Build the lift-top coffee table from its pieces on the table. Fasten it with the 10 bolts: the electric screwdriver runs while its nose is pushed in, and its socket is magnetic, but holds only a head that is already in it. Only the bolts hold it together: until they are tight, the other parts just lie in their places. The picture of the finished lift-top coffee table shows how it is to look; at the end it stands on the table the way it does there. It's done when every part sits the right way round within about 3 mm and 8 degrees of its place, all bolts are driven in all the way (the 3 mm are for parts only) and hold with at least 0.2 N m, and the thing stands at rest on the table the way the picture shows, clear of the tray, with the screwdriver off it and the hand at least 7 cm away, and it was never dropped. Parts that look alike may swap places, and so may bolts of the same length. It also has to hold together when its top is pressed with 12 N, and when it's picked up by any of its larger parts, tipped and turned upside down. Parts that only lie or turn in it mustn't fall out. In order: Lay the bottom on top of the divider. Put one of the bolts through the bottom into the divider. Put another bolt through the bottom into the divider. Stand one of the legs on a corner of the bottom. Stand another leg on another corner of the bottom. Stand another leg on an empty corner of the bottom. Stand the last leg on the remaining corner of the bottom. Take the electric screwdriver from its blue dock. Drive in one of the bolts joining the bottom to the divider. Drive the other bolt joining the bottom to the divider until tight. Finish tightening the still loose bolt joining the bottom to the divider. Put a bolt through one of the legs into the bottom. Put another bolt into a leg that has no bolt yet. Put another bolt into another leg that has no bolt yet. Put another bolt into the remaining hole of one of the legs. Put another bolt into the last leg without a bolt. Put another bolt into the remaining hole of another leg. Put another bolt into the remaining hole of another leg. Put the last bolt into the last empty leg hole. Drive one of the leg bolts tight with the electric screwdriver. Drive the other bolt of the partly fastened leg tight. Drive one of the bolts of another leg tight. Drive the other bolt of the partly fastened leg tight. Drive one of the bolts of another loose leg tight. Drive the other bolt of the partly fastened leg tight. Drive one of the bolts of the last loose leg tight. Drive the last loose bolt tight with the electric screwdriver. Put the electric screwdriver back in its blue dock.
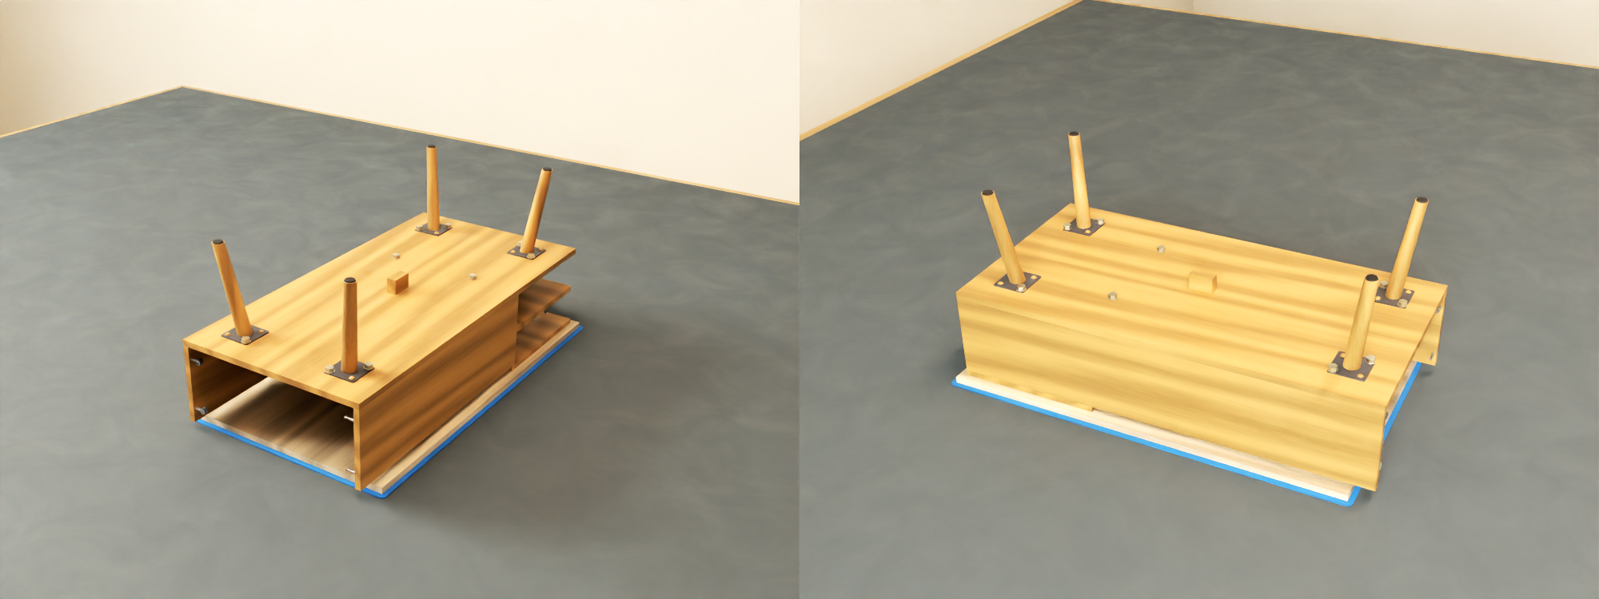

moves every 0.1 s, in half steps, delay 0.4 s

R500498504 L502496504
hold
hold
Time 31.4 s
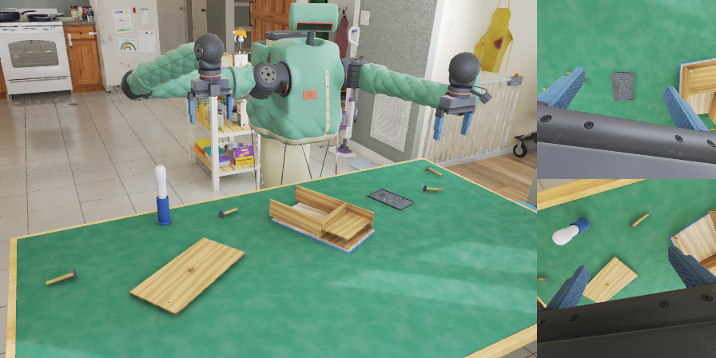C525 R457609588500600500589500545110e376600674 L647617588500600500411500455110e693613694

L499498503
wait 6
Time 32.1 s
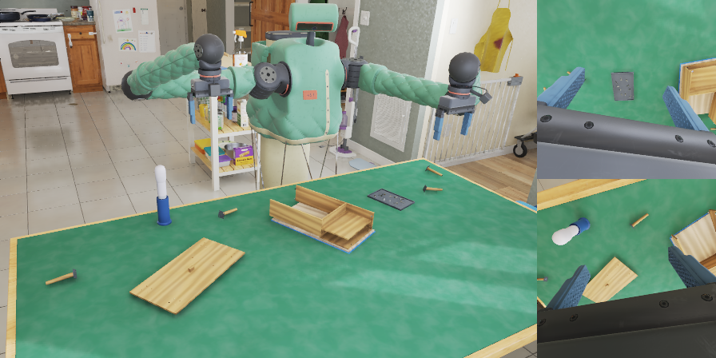C525 R457609588500600500589500545110e376601674 L647617588500600500411500455110e693613694

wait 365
R498498505e506512488
Re504500494 L502498504
Re502492495
Re503488496
R500498504e501480497
Re501478497
Re499474498
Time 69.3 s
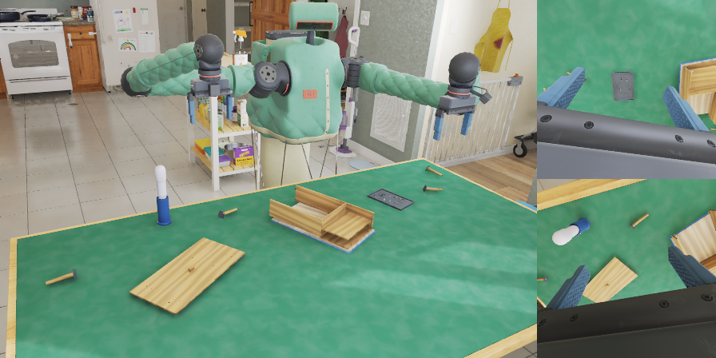C525 R457609588500600500589500545110e376598675 L647617588500600500411500455110e693613694

Re501470497
Re501466497 L502498504
Re503468496
Re502466495 Le494484496
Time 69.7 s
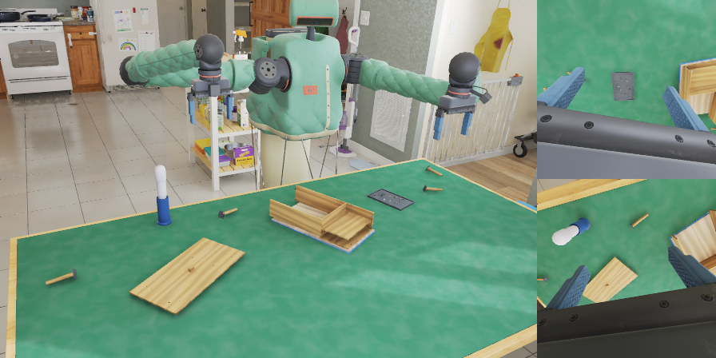C525 R457610588500600500589500545110e374588678 L647617588500600500411500455110e694611695

Re501466493 Le492482497
Re501462493 Le493478499
Re502464490 Le493480499
Re503470488 Le492480497
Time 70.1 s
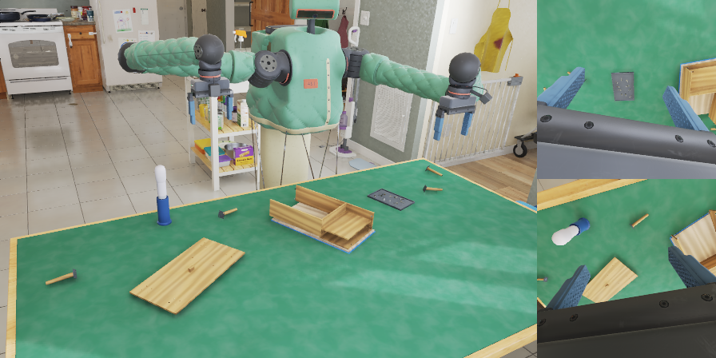C525 R457610588500600500589500545110e373574682 L647618588500600500411500455110e695607696

Re502470486 Le492480497
Re502470486 Le490478498
Re504474485 Le490480498
Re503474483 Le490478498
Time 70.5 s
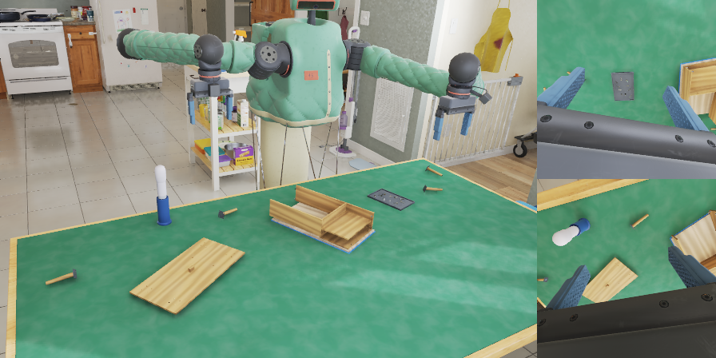C525 R456610588500600500589500545110e373564684 L647617588500600500411500455110e695603698

Re503478483 Le490478498
Re503480483 Le489480496
Re505484482 Le489482496
Re504486480 Le489480496
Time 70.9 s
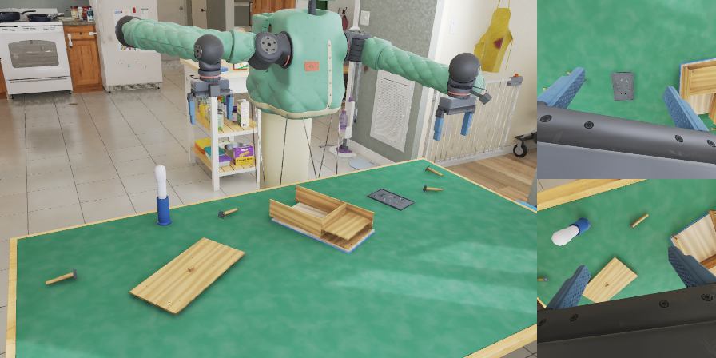C525 R457610588500600500589500545110e373553684 L647617588500600500411500455110e696599699

Re504492480
Re505492482 L499494503
Re505498482 Le488486493
R500494504e503502483
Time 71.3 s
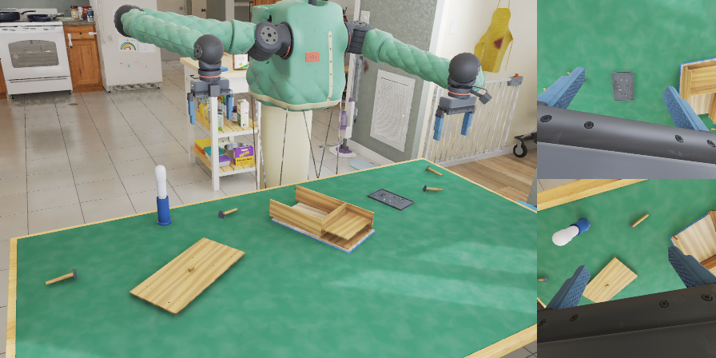C525 R456610588500600500589500545110e373544684 L647617588500600500411500455110e696594701

hold
Re505508482 Le488492493
L502496504
hold
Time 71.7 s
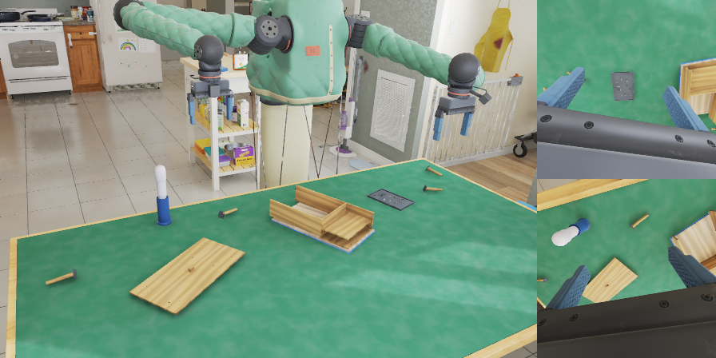C525 R457610588500600500589500545110e373538683 L647617588500600500411500455110e696591702

hold
hold
hold
hold
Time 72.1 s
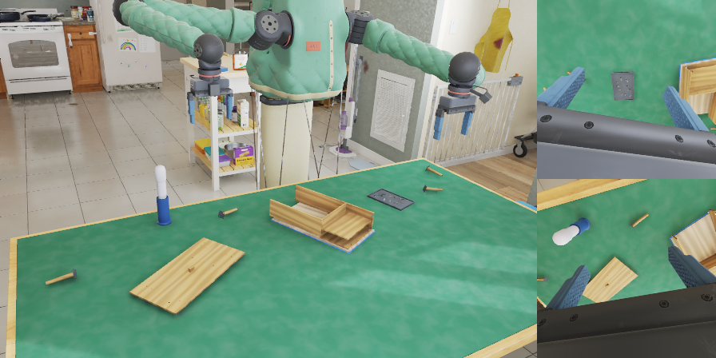C525 R456609588500600500589500545110e373534683 L647617588500600500411500455110e696588702

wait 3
B500498500
B500494500
B500488500
B500482500
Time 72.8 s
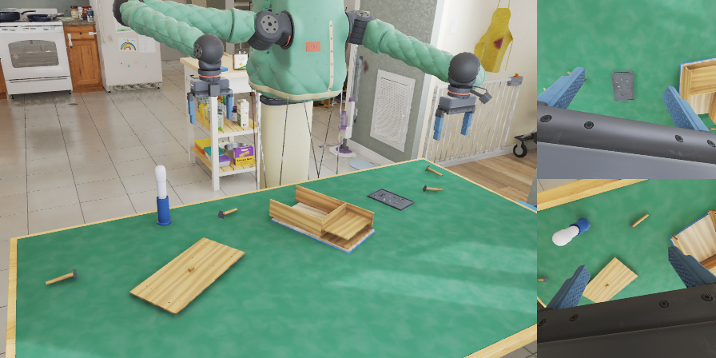C525 R456609588500600500589500545110e373534683 L647617588500600500411500455110e696589702

B500476501
B500471501
B500466500
B500462500
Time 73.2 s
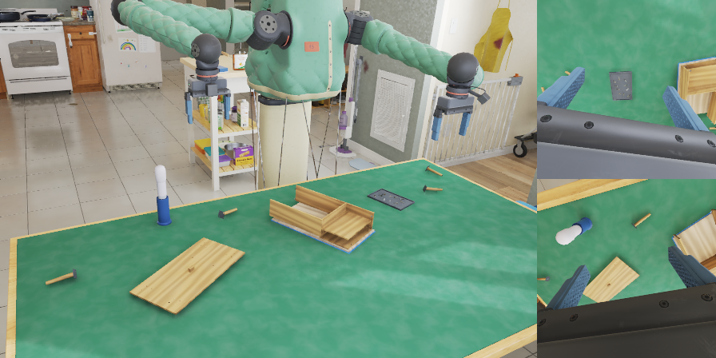C525 R454609587500600500589500545110e371534682 L644617586500600500411500455110e693589701

B500457501
B500454501
B500453500
B500451500
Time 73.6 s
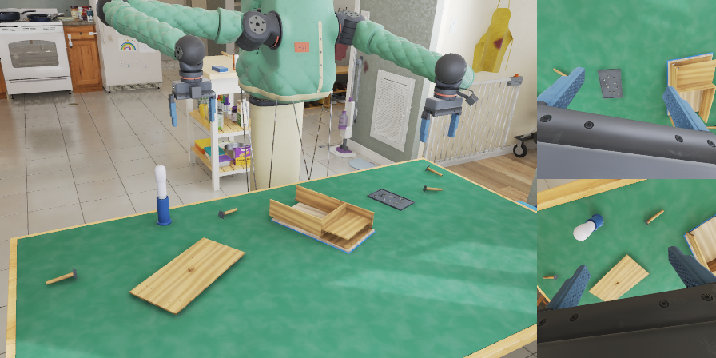C525 R440609580500600500589500545110e357534674 L631617580500600500411500455110e679588694

B500450500
B500450501
B500450501
B500452500
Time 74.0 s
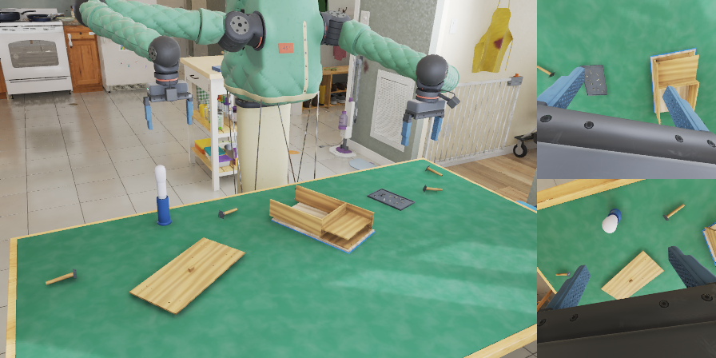C525 R425610571500600500589500546110e344534667 L616617572500600500411500455110e666589687

B500452500
B500456501
B500459501
B500463500
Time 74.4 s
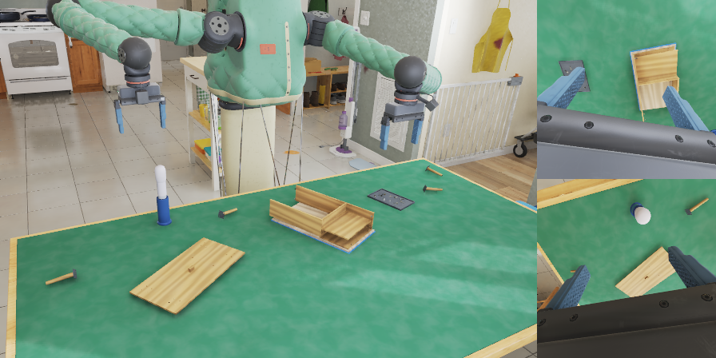C525 R405609561500600500589500546110e321534655 L595617561500600500411500454110e643589676

B500469500
B500473500
B500479500
B500484500
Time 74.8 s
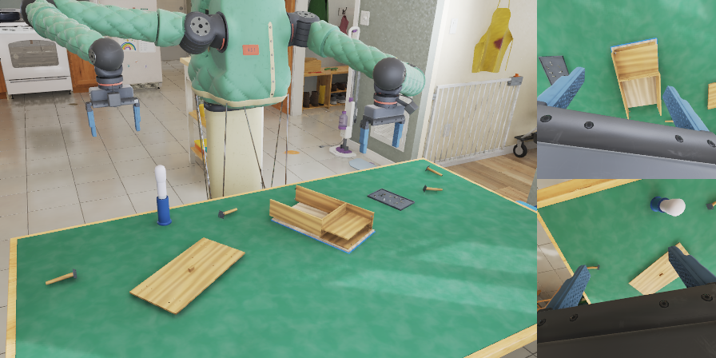C525 R391610553500600500589499546110e309534648 L582617554500600500411500454110e631589670

B500490500
hold
hold
hold
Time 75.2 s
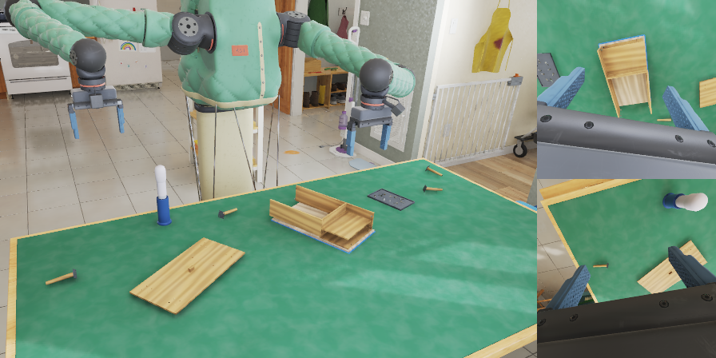C525 R381609548500600500589500546110e297535642 L572617549500600500411500454110e620589664

hold
hold
hold
hold
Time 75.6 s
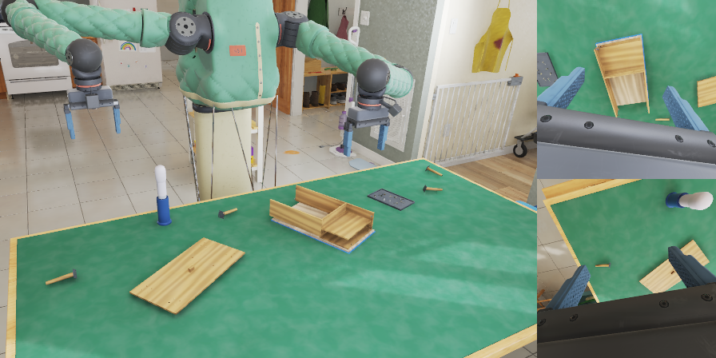C525 R380609548500600500589500546110e296535642 L571617549500600500411500454110e619589664

hold
hold
hold
hold
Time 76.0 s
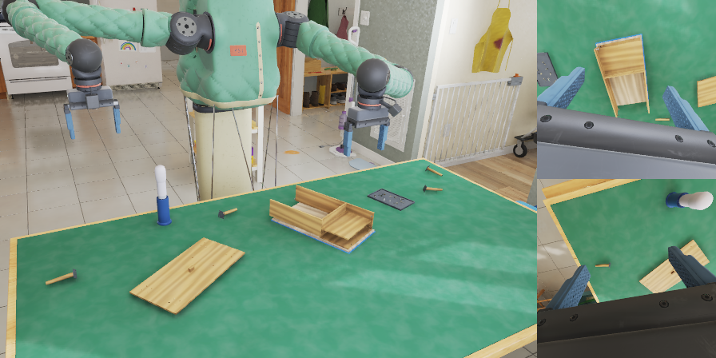C525 R380610548500600500589500546110e296534642 L571617549500600500411500454110e619589663

hold
R502500504500502500500
R506502504500504500500
R512506506502508499500
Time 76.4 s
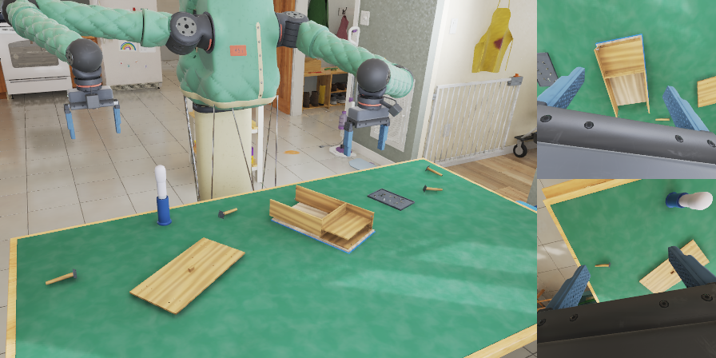C525 R380609548500600500589500546110e296534642 L571617549500600500411500454110e619589664

R517510507501510497500e504548476
R523514507501514497500
R531516505501518497500e509560469
R537522507504520498500
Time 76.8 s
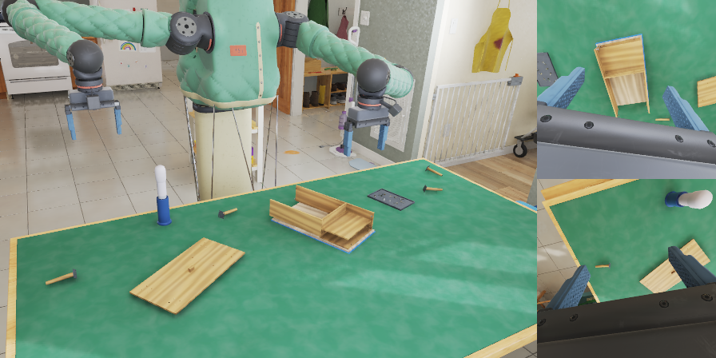C525 R382611548501600501590499543110e297536641 L571617549500600500411500454110e619589664

R543520506504520498500
R550518507503522496500
R555522509503524496500
R562520508504526498500e527574449
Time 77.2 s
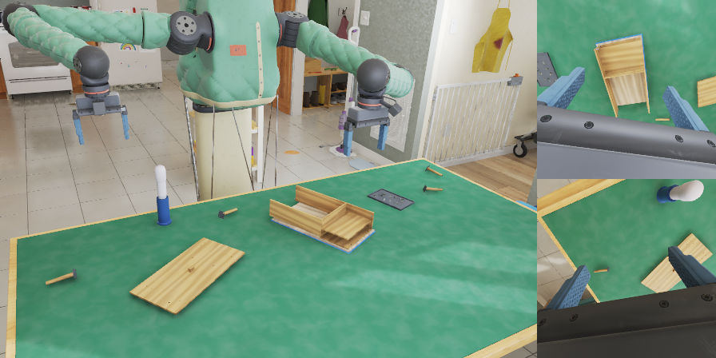C525 R388615549503600503595497531110e297544637 L571618549500600500411500454110e619589663

R571518508504526498500e533574444
R574514507502526499500e539568442
R577512507503526501500e544566439
R586506508501528502500e551560431
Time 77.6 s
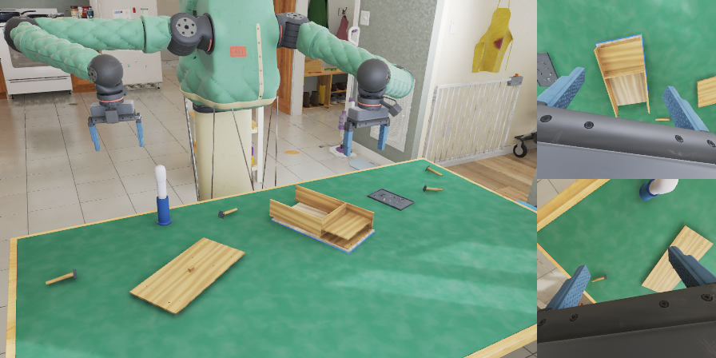C525 R399620550505600505599494514110e301555630 L571617549500600500411500454110e619589664

R593500509501526502500
R593496509500526504500e559542429
R584492508499524503500e557526435
R574494511499522503500e553520444
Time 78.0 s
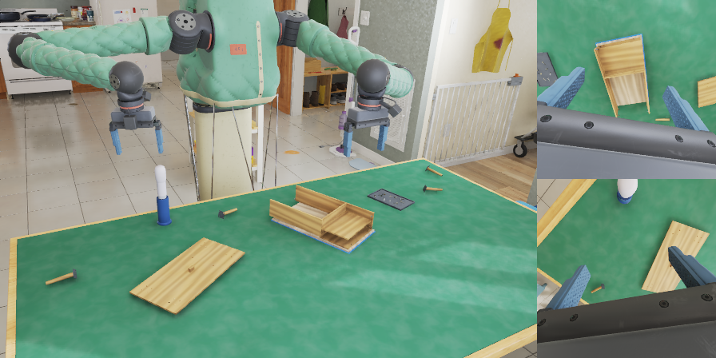C525 R412623550506600506600494498110e305562624 L571617549500600500411500454110e619588664

R570490511497520504500
R564486509497518504500e553512448
R554490510497514504500
R548486508495512503500e544506457
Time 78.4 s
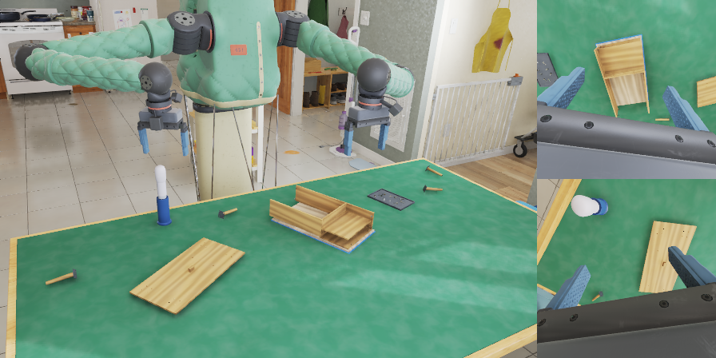C525 R429624552504600505598497480110e315569612 L571617549500600500411500454110e619588664

R544488508496512502500
R534488506497510504500e536504469
R525488506498508501500
R517492507498504501500
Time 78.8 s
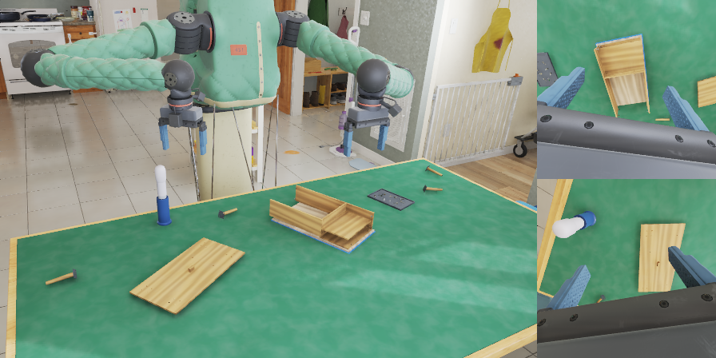C525 R442621553502600502595499468110e324572603 L571617549500600500411500454110e619588664

hold
hold
hold
hold
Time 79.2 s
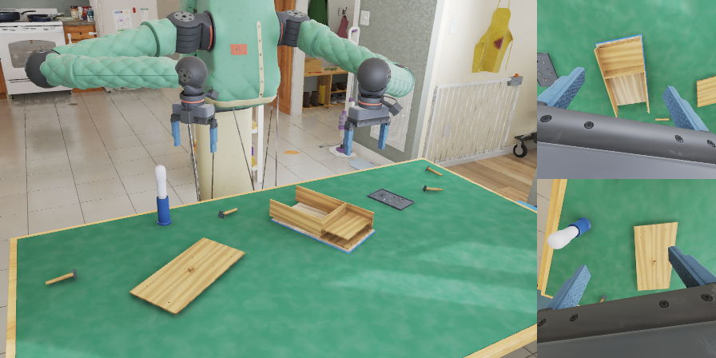C525 R449620554501600500592500462110e330571597 L571617549500600500411500454110e619587664

hold
R502496504
hold
hold
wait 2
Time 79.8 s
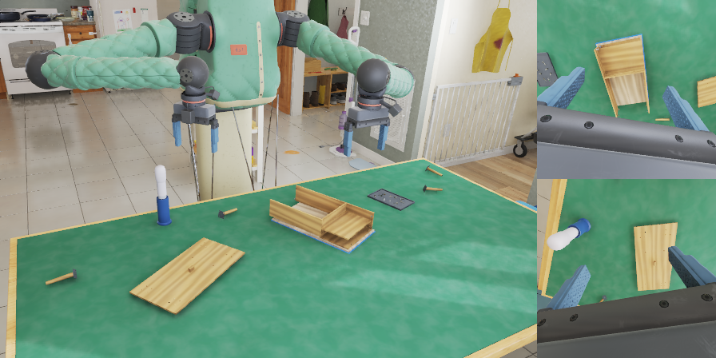C525 R449620554500600500593500462110e330572597 L571617549500600500411500454110e619588664

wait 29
R503494501
R502494495500502500494
R500496487
R499502476498502501489
R500514462498504501500
R498530450500506500488
R497548439500506500500e528518480
R499558434500504500487
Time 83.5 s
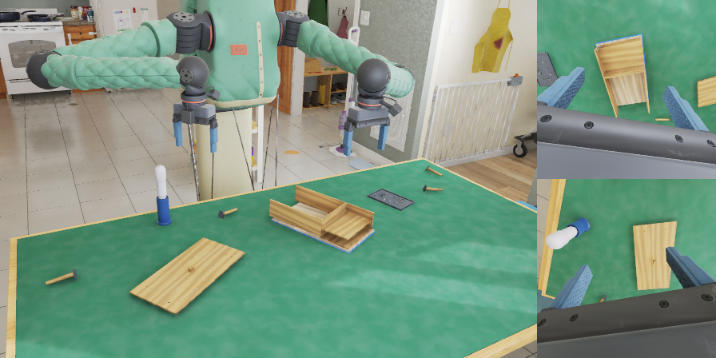C525 R450620551500600500592500461095e331572596 L571617549500600500411500454110e619588664

R502564430497504499500
R502568430497506499489
R500572431498506501500
R497576433498504501490
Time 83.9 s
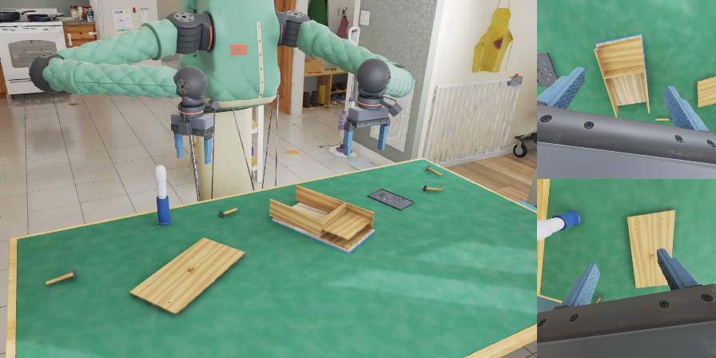C525 R449628540500600501591500458071e335575593 L571617549500600500411500454110e619588664

R496580436497504499500
R497582439497504499491
R501582446498504501500
R503580454498504501496
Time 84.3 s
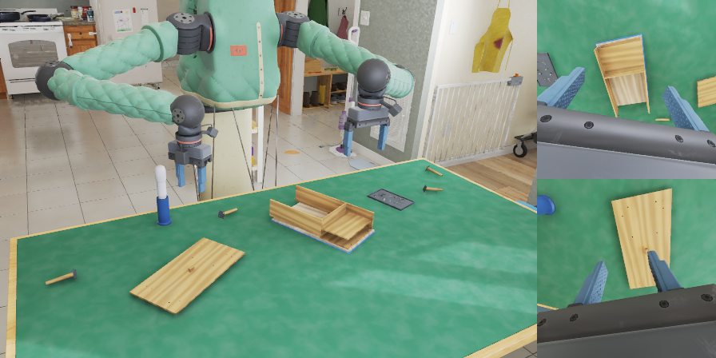C525 R449642526500600501589500455058e340580591 L571617549500600500411500454110e619588664

R503568465
R500550478497502499500
R501530488
R498512496
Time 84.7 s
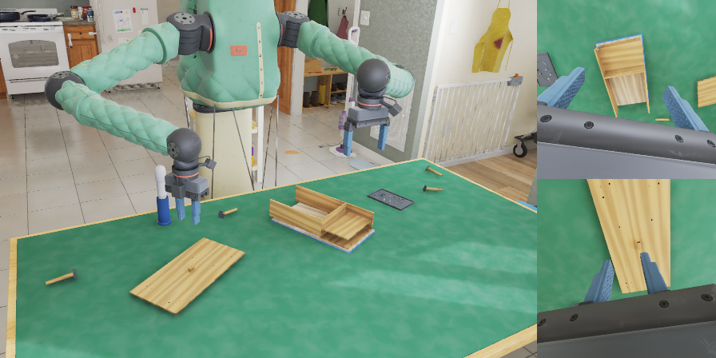C525 R449660512500600500588500452039e347587588 L571617549500600500411500454110e619588664

R500502500
hold
hold
hold
